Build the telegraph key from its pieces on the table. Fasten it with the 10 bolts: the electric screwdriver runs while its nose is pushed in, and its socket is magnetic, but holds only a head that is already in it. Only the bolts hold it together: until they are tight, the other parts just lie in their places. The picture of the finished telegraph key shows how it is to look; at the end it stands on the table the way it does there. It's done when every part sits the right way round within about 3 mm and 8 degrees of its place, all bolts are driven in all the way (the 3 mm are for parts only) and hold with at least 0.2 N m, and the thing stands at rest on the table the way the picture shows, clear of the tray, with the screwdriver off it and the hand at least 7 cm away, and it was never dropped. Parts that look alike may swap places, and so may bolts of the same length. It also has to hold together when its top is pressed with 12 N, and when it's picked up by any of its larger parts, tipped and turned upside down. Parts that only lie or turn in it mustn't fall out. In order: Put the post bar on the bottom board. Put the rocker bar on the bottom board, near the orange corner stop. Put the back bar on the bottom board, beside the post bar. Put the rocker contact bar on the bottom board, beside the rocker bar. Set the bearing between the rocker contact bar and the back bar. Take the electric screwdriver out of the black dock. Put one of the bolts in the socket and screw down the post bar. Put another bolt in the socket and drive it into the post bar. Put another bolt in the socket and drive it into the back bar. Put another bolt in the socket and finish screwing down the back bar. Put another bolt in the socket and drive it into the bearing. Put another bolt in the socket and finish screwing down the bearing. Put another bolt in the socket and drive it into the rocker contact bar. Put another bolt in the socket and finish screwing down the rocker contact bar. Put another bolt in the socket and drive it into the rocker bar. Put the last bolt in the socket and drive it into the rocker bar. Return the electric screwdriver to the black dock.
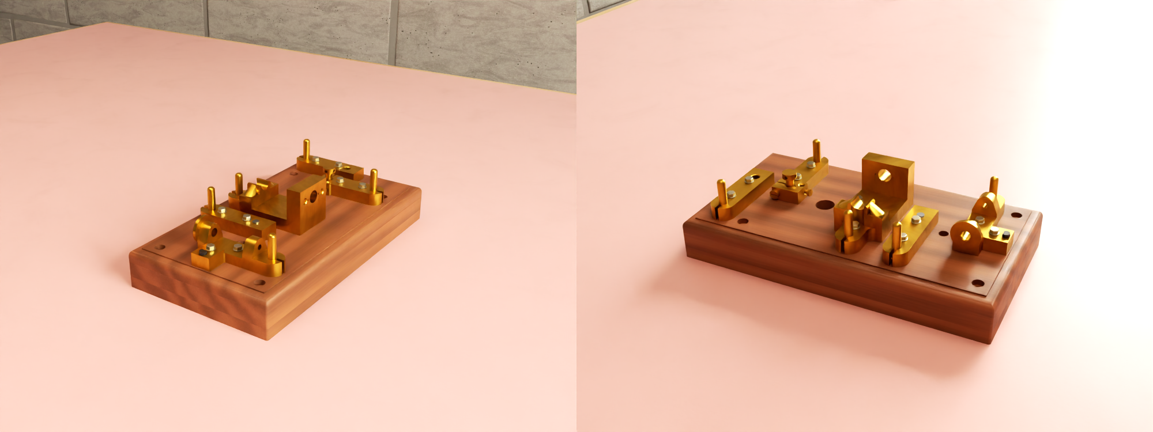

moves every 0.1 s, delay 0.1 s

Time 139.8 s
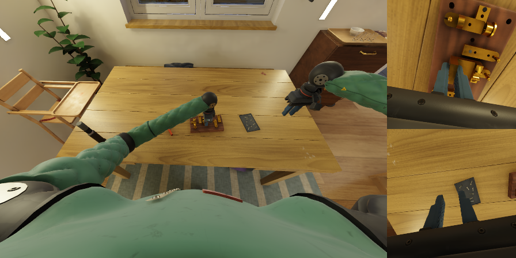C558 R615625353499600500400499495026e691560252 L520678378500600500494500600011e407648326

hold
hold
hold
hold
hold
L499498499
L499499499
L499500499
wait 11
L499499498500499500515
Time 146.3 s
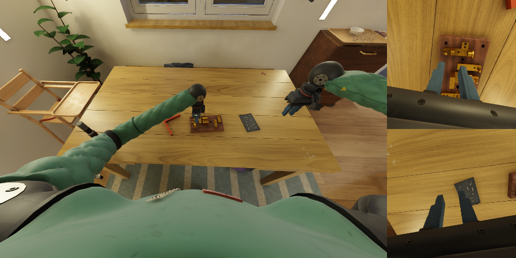C558 R615625354499600500400499495026e691560252 L496661374500600501517499599025e387640326

L451487492499514500505e451472497
L451488492499514500500e446463498
L450488491500514500500e446458496
L448486490500514500500
L449486490499514500505
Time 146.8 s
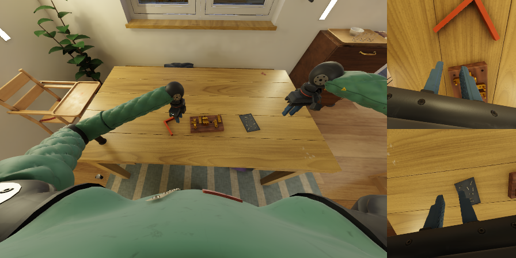C558 R615625354499600500400499495026e691560252 L472655371500600501540499592030e357622322

L450487492499514500500e459472480
L449487493500514500503
L449487492500514500500
L449488491499514500500
L450487491500514500500
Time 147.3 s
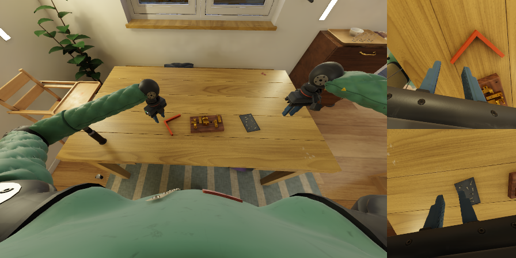C558 R616625354499600500400499495026e692560252 L443648367500600500565499576038e334606308

L450487491500514500505
L450487491499514500500
L449487492500514500503
L451488492500513500500
L450487492500514500500
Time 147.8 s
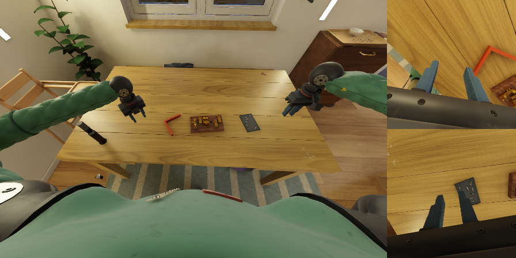C558 R616625354499600500400499495026e692560252 L417642363501600500583499556046e317586289

L449486492500514500500
L449487491500514500505
L450488490500514500500
L449488490500514501503
L448488490500514501500
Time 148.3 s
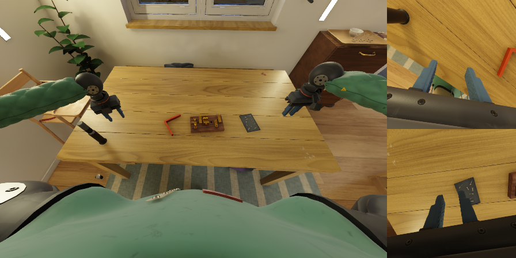C558 R616625354499600500400499495026e692560253 L389635359500600501595500532054e306562269

L448489490500514500500
L449488491500514500500
L450487491500514500505
L451486491500513500500e499471474
L453488491500513500500
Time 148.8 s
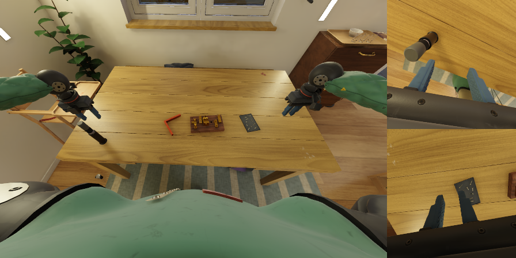C558 R616625354499600500400499495026e692560253 L365630355501600500600499510059e303539250

L458491492500512500500
L471500493500509501500
L485507497500505501500
L495509498500502500505
L499504499
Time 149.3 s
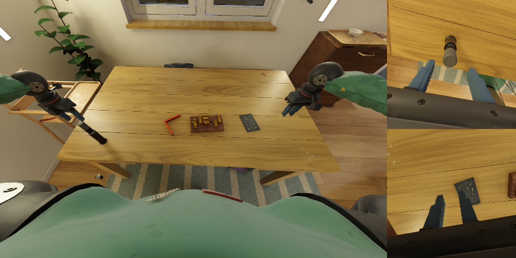C558 R616625355499600500400499495026e693560253 L351631353501600500600499495059e303533244

hold
L501499499500500501497
hold
L501498499500500500500
hold
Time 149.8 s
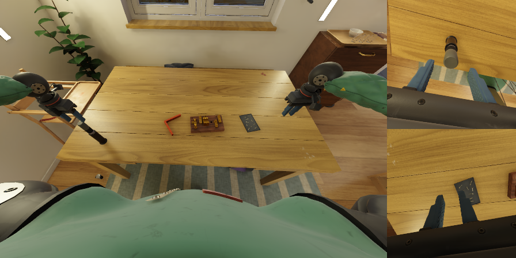C558 R616625354499600500400499495026e692560253 L351631353500600500600500495062e303533244

hold
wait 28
L500499499500500500492
L500505498
L499511498500500500487
L499519499
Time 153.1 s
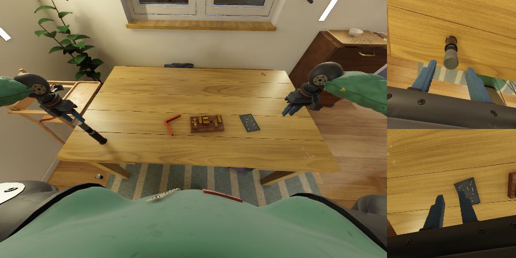C558 R616625354499600500400499495026e692560253 L351634353500600500600500495049e303534245

L500525499
L501529499
L500530498500500500497
L500529498
L499525498
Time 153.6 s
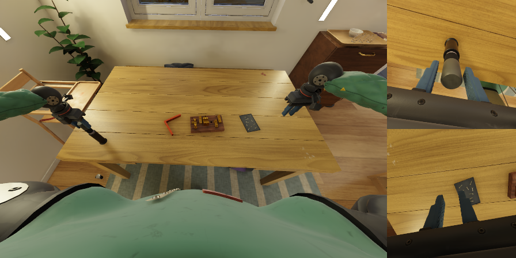C558 R616625354499600500400499495026e693560253 L350650353501600500600499495046e303539249

L500518498
L500510499
L500504499
hold
hold
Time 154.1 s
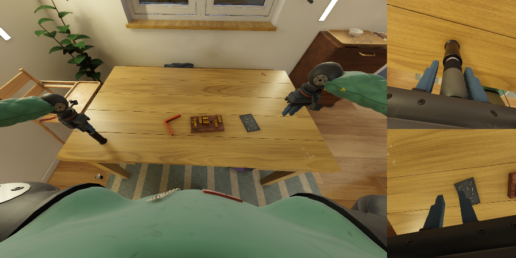C558 R616625354499600500400499495026e693560253 L350656353501600500600499495046e303542251

L500498499501500500460
L500498499501500500460
L500498499500500500460
L499499499500500500490
L499499499500500501490
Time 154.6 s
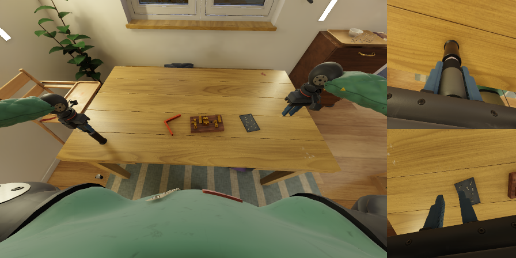C558 R616625354499600500400499495026e692560253 L350656353501600501600499495031e302541251

L499499499500500501490
hold
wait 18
R500499499500500500504
R498503501 L499495499
R496508505500500500514 L499491499
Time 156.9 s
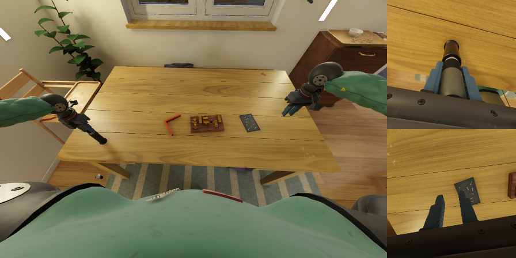C558 R616626355499600500400499495031e692560254 L350655353501600501600499495031e303541251

R493516512 L499486499
R490524519500500500512 L500482499
R488531524 L501475499
R486534524501500500512 L502467500
R486535524501500500500 L502462500
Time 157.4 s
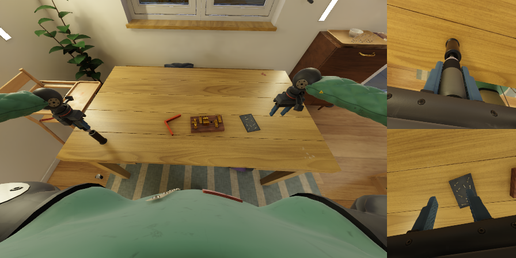C558 R610639365499600499400499495064e689571266 L350645353500600501600500495031e303537247

R486536524501500500512 L502461499
R486535525 L501462498
R486535525500500500510 L501462498
R486534525 L505460500500500499500
R487531524501500500504 L513461501
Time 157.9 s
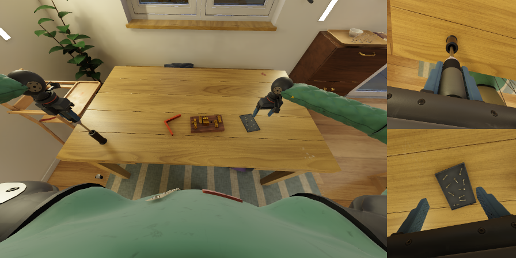C558 R602659379499600499400499495086e681585281 L351625353501600501600499495031e304529242

R491523518 L529474502500500497500
R495515511 L545489503500500494500
R498507505 L553499502500500493500
L553501502500500493500
L556502502499500493500
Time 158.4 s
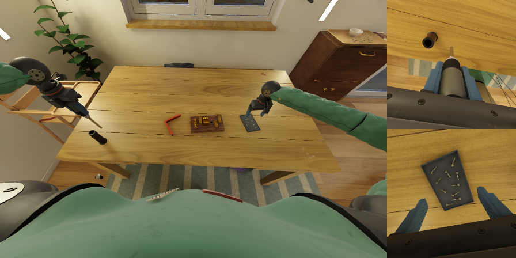C558 R599667385499600500400499495090e677590286 L376620354512599500599488496031e303537249

L555501503499500493500
R501499499500500500500 L557501503500500493500
L555501502500500493500
L554501501500500493500
L555501501500500493500
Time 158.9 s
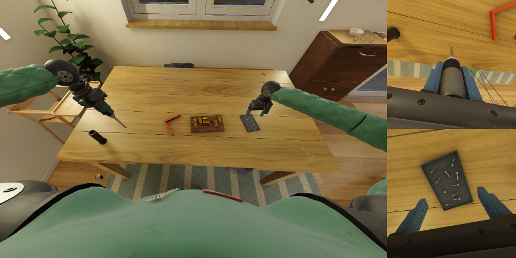C558 R599667385500600500400500495090e676590286 L406621356524597499597476496031e305555264

L554501502500500494500
L554500503500500494500e514539540
L555500503500500493500
L555500504500500493500
L556502503500500493500
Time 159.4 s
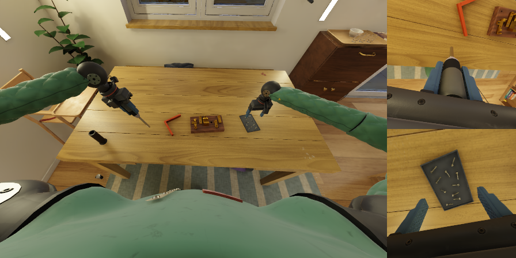C558 R599667385500600500400499495090e676590286 L432623357534594498594466496031e312576283

L557501502500500493500
L555500502500500493500e526536540
Re498501506 L553499503500500493500
L553499503500500493500
L552498502500500493500
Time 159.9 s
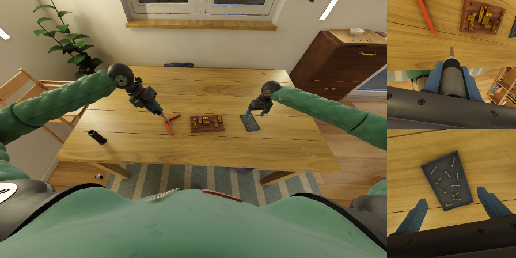C558 R599666385499600500400499495090e676589286 L465623359547588497588453496031e326593303

L552499502500500493500
L552500503500500493500
L551501504500500493500
L551500504500500493500
L551500503500500493500
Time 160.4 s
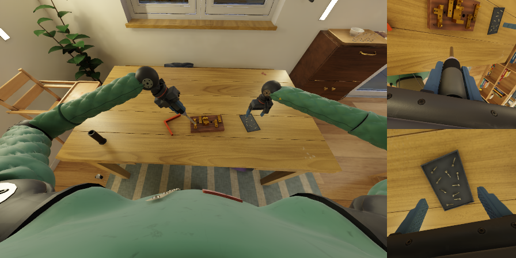C558 R599667384499600500400499495090e676589286 L490624360556583496583444497031e345609319

L552501503500500493500
L552502503500499493500e541523522
L551502503500499493500
L553501503500500492500
L552500502501500493500
